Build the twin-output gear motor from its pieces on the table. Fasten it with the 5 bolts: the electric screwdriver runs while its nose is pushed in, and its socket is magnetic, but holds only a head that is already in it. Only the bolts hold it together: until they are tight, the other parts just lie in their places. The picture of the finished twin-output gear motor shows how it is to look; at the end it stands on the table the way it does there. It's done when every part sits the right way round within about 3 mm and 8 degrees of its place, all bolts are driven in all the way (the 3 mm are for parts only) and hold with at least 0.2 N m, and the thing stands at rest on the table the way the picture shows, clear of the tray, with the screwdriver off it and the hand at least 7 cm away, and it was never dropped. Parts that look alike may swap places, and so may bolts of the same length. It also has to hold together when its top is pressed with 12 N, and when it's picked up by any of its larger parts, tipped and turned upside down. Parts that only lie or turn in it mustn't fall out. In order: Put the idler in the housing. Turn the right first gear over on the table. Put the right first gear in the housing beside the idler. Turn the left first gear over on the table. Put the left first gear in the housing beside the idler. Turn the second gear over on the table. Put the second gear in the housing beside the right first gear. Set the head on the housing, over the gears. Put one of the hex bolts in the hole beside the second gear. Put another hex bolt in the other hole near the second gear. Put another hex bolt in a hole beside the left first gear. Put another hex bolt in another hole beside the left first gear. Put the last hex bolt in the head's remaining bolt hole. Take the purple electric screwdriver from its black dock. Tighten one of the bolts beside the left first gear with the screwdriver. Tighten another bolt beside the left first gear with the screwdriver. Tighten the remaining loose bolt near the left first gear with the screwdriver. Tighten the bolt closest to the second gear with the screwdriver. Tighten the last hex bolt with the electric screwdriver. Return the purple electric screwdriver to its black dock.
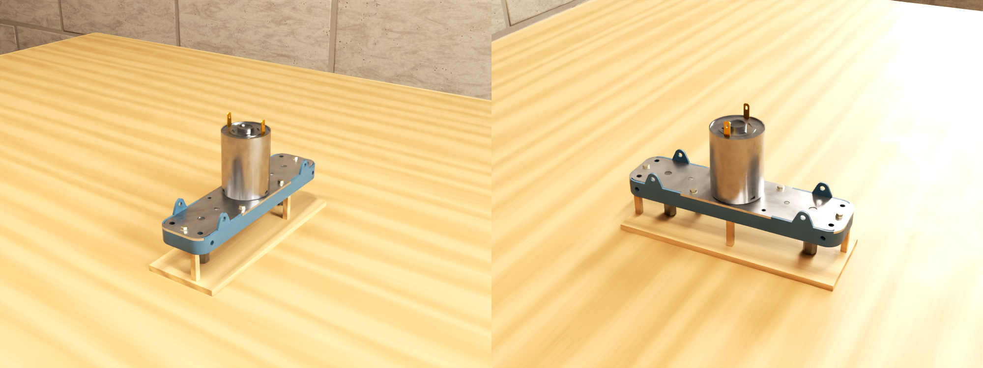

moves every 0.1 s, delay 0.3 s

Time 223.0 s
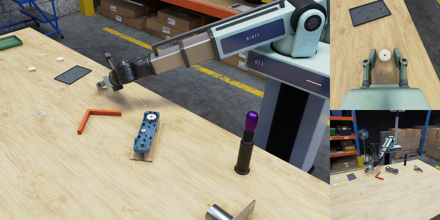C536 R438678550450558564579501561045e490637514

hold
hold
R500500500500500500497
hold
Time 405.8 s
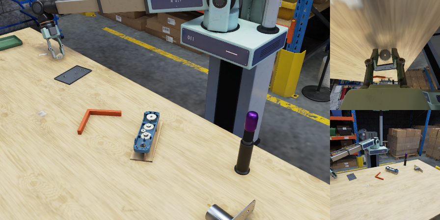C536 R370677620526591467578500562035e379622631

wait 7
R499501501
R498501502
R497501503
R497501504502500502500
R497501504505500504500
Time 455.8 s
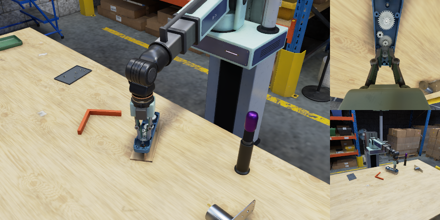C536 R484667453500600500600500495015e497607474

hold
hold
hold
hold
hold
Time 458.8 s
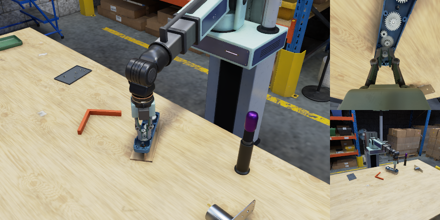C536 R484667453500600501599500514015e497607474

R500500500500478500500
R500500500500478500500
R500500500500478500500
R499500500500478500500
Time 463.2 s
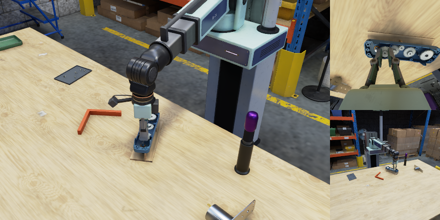C536 R484667453499600498499502600015e498607475

R500500499501478500500
R500500499501478500500
R499500499501478500500
R499500500501479500500
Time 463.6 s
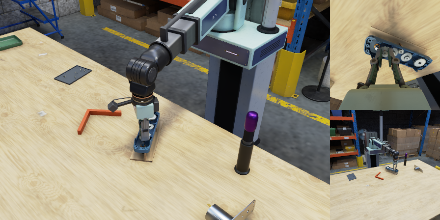C536 R484667452499600499473501596015e497607474

R499500500500486500500
hold
hold
R500500500500499500500
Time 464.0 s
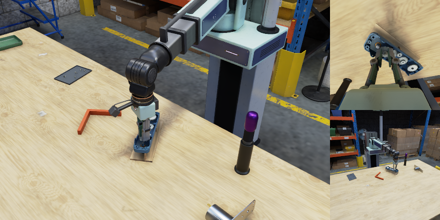C536 R484667452500600500450500587015e497607474

hold
hold
hold
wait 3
R500501500500501499500
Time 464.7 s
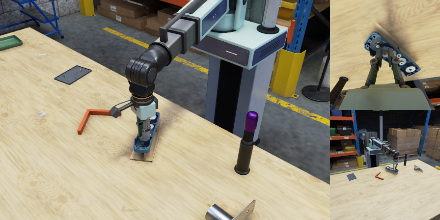C536 R484667452500600500447500584015e497607474

R500501500501501498500
R500502500501501497500
hold
R500502500
R500502500
hold
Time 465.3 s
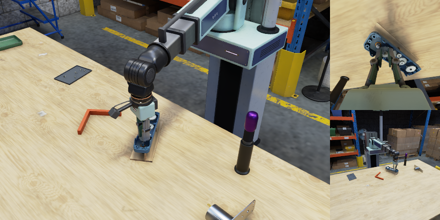C536 R484668452502600501447500585015e496607473

R500500500
hold
hold
hold
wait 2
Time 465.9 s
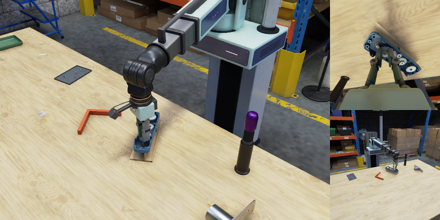C536 R484668452502600501447501585015e496607473

hold
R500499500
R500498500500504500500
R500499500500512500500
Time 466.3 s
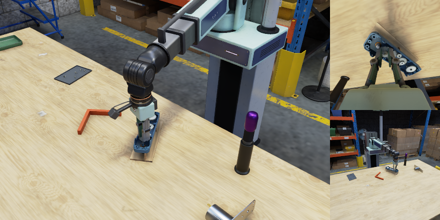C536 R484668452502600501447501585015e496607473

R500499500500519501500
R500500500500523501500
R500500500500525501500
R500500500500525501500
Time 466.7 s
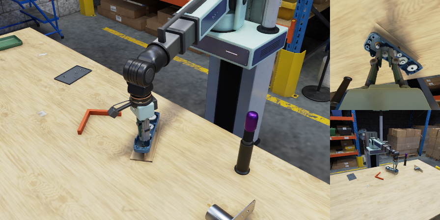C536 R484667452502600500454501589015e496607473

R500500500500525501500
R500500500500525501500
R500500500500525500500
R500500500500524500500
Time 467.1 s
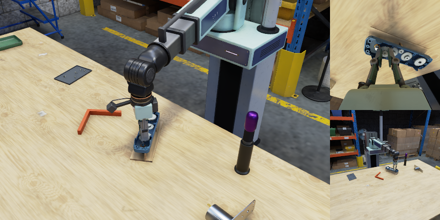C536 R484667452501600500482500598015e496607474

R500500500500524501500
R500500500500524501500
R500500500500525501500
R500500500500525501500
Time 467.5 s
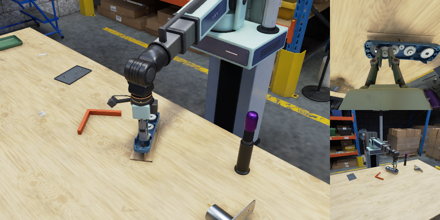C536 R484667452501600500511500599015e496607474

R500500500500521501500
hold
hold
hold
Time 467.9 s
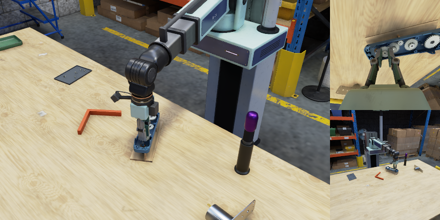C536 R484667453500600500539500592015e497607474

hold
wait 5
R500501501498500499500
R500501501497500499500
R500502501497500499500
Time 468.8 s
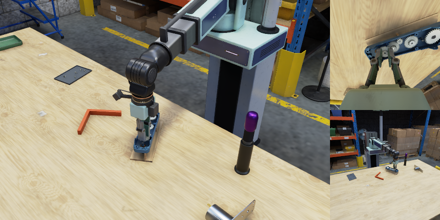C536 R484667453499600500545501589015e497607474

hold
R500502500499500500500
R500500500500500500500
hold
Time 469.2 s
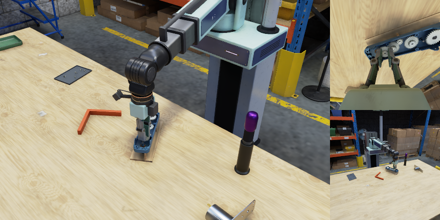C536 R484668453500600497546503589015e497607476

hold
hold
hold
hold
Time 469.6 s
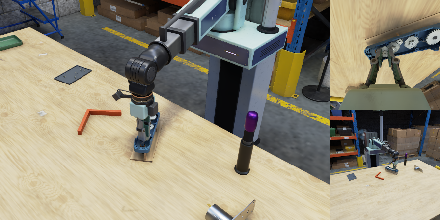C536 R484668453501600497546503589015e497607476

hold
R500499500
R500499500500506500500
R500499500501513500500
R500500500501519500500
R500500500501521500500
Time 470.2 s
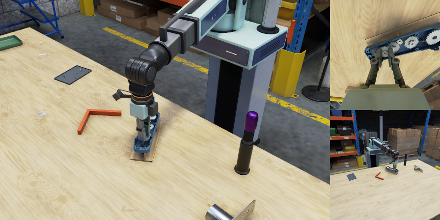C536 R484667453500600497546503589015e497607476

R500500500501522500500
R500500500501522500500
R500500500500522500500
R500500500500522500500
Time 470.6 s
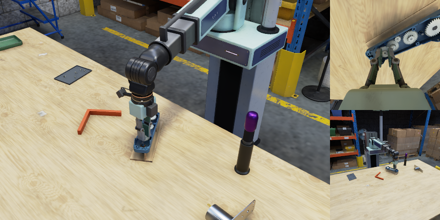C536 R484667453500600498566502575015e497607475

R500500500500522500500
R500500500501522499500
R500500500501522499500
R500500500501522500500
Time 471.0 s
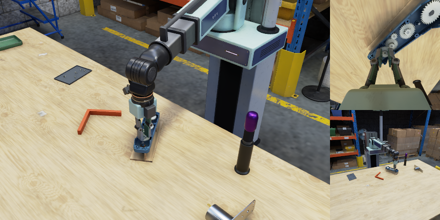C536 R484667453500600498581502558015e497607475

R501500500501522500500
R501500500501522500500
R500500500500522500500
R500500500500522500500
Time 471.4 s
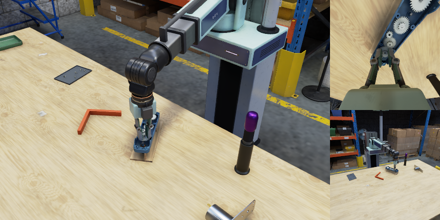C536 R484667453500600499594500535015e497607475

R500500500500516500500
hold
hold
R500500500500501500500
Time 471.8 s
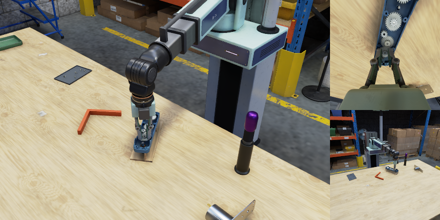C536 R484667453500600500600500508015e497607474

hold
hold
hold
hold
hold
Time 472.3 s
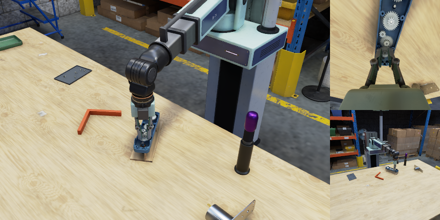C536 R484667453500600500600500505015e497607474

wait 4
R500501500499500501500
R500502500498500502500
hold
R500502500
R500502500500500500500
R500500500
hold
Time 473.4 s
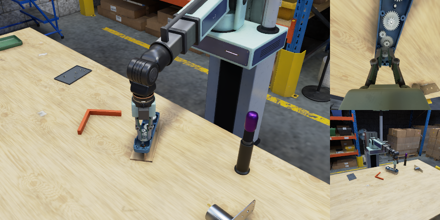C536 R485668453498600498600502505015e498607475

hold
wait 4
R500499500
R500499500500502500500
R500499500500509500500
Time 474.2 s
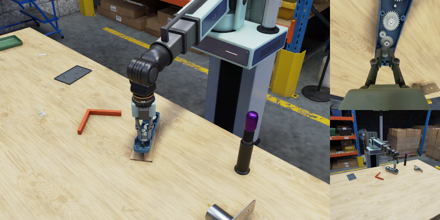C536 R485668453498600498600502505015e498607475

R500499500500515500500
R500500500500520500500
R500500500500522500500
R500500500500522500500
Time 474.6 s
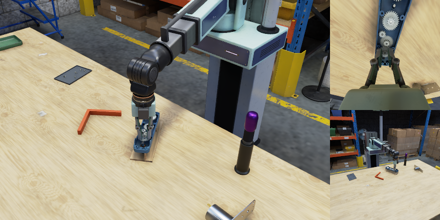C536 R485667453498600498600502502015e498607475

R500500500500522499500
R500500500500522499500
R500500500500522499500
R500500500500522500500
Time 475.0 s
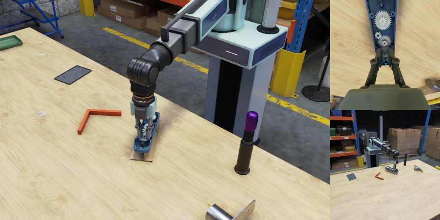C536 R485667453498600499597502478015e498607475

R500500500500522500500
R500500499500522500500
R500500499500522499500
R500500500500522499500
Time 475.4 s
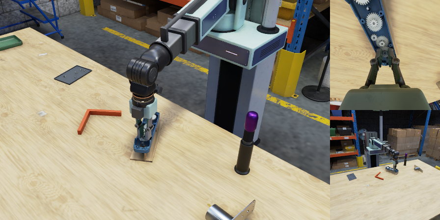C536 R485667453499600499588501453015e498607475

R500500500501522499500
R500500500501522500500
R500500500500520500500
R500500500500514500500
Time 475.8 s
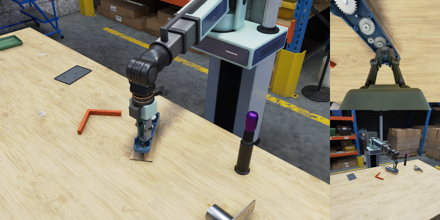C536 R485667453499600499573500432015e497607474

hold
hold
hold
hold
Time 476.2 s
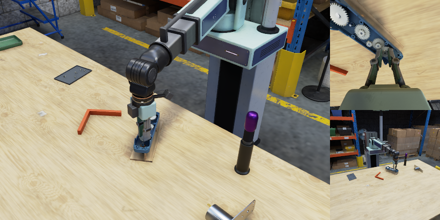C536 R485667453500600500556500417015e497607474

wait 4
R500500500499499499500
R500501500499499498500
hold
R500502500
R500502500
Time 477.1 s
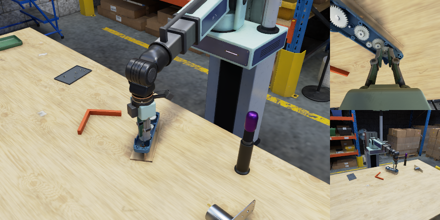C536 R485667453501600500554499416015e497607474

R500502500
hold
R500500500
hold
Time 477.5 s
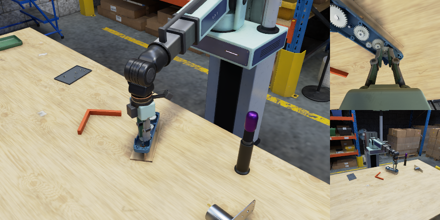C536 R485668453501600499555499416015e496607474

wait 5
R500499500
R500499500500503500500
R500499500500510500500
R500499500500517500500
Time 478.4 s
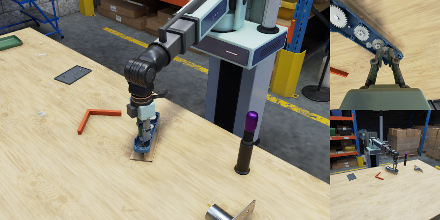C536 R485668453501600499555499416015e496607474

R500500500500521500500
R500500500500522500500
R500500500501522500500
R500500499501522500500
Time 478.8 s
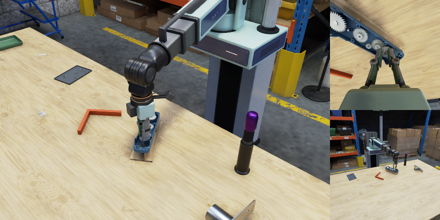C536 R485667453501600499544499410015e496607474

R500500499501522501500
R500500500500522501500
R500500500500522501500
R500500500500522500500
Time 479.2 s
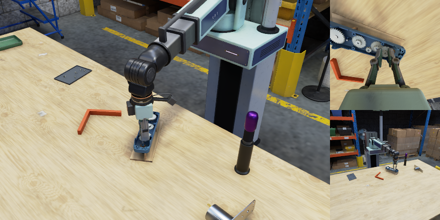C536 R485667453501600500519500402015e496607474

R500500500500522500500
R501500499500522500500
R500500500500522500500
R500500500500522500500
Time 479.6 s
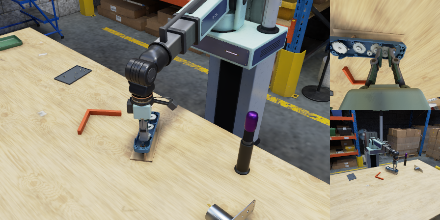C536 R485667453500600500493500400015e497607474

R500500500500522500500
R500500500500519500500
R500500500500512500500
hold
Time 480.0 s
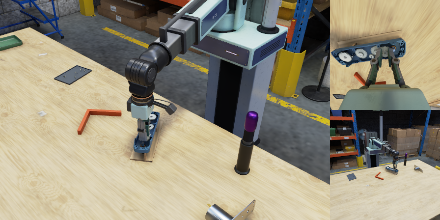C536 R485667452501600500467500406015e497607474

hold
hold
hold
hold
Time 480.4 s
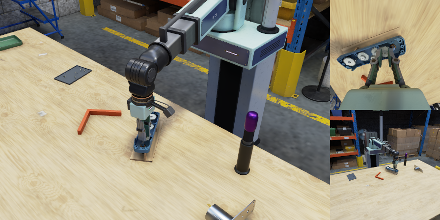C536 R485667452501600500455500411015e497607474

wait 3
R501500500499500501500
R501501500497500503500
R501502501495500504500
hold
R500500500500500500500
hold
hold
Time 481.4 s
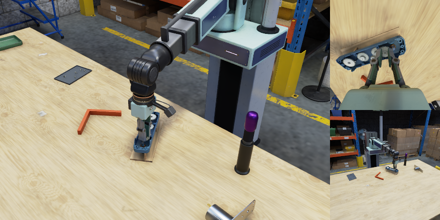C536 R485668453498600497455496411015e498607476

hold
hold
hold
hold
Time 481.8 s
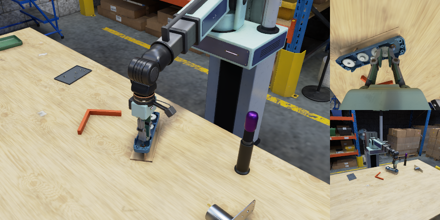C536 R485668453498600497455496411015e499607476

hold
R500499500500501500500
R500499500500507500500
R500499500500514500500
R500500500500519499500
R500500500500521499500
R500500500500522499500
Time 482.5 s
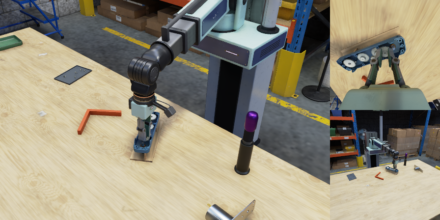C536 R485667453498600497451496413015e499607476

R500500500501522499500
R500500499501522499500
R499500499500522499500
R500500499500522500500
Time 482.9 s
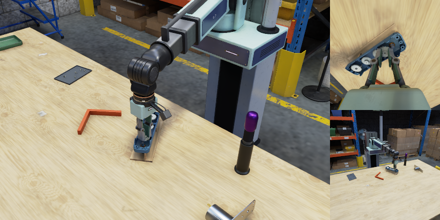C536 R485667453498600498429497430015e498607475

R500500500500522500500
R500500500500522499500
R500500500500522499500
R500500500500522499500
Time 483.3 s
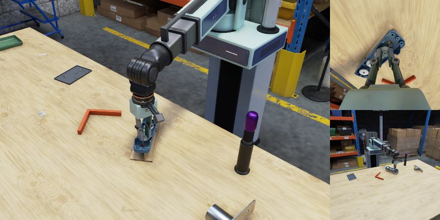C536 R485667452499600499415498448015e498607475

R500500500501522499500
R500500500501522499500
R500500500501521499500
R500500500500515500500
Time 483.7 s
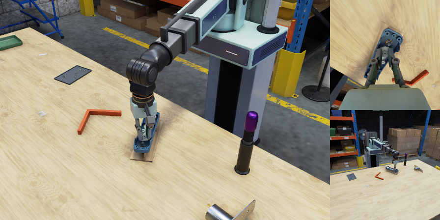C536 R485667452499600499404499472015e498607474

R500500500500508500500
hold
hold
hold
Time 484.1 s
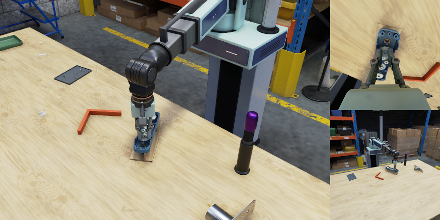C536 R485667452500600500400500493015e497607474

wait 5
R500501500500500501500
R500501500500500502500
R500502500
hold
R500502500
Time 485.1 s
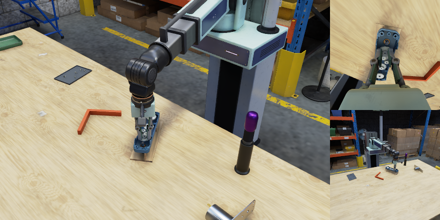C536 R485667452500600500400500495015e497607474

R500500500
hold
hold
hold
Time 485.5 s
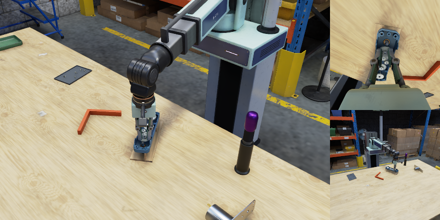C536 R485668452498600500400498495015e498607474

hold
hold
hold
hold
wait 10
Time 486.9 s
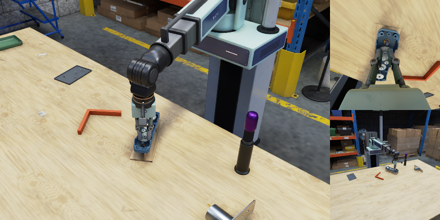C536 R485668452498600500400498495015e498607474

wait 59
R500500500500499500500
R500499500501498500500
R500499500501497500500
hold
hold
